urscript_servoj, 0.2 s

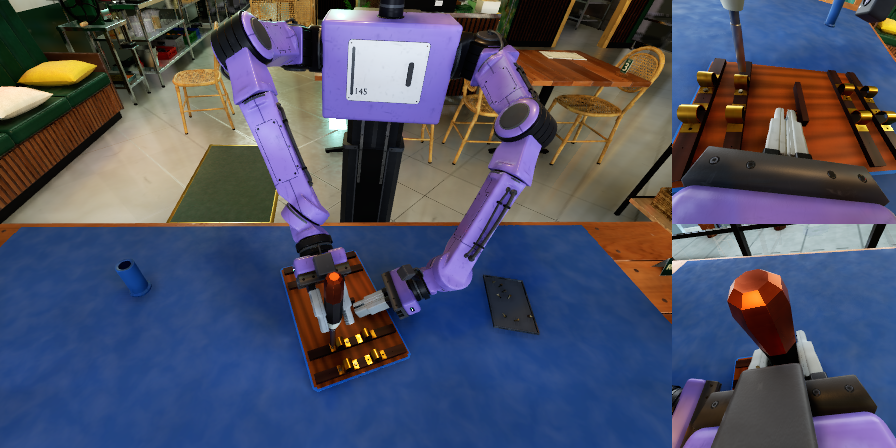R joints 108 11 28 82 -19 28 -35, 702 -72 140, 79 37 -49, 42 -91 0, 35. L joints 83 10 37 59 63 -40 54, 598 -23 21, 23 -86 -46, -97 -26 0, 4. Torso joints 762. Base. Camera 989 -58 634, -74 -5 -68, -9 100 2
servoj([1.8911, 0.1910, 0.4939, 1.4366, -0.3251, 0.4833, -0.6116]) # right
rq_move(160) # right
servoj([1.4459, 0.1815, 0.6513, 1.0232, 1.0913, -0.7049, 0.9339]) # left
rq_move(245) # left
set_torso([0.762])
set_base([0.000, 0.000, 0.0000])

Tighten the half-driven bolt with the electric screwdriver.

servoj([1.9326, 0.1632, 0.4815, 1.4680, -0.2810, 0.4935, -0.6179]) # right
rq_move(184) # right
servoj([1.4409, 0.1746, 0.6445, 1.0139, 1.0879, -0.7039, 0.9418]) # left
rq_move(237) # left
set_base([0.000, 0.000, 0.0001])
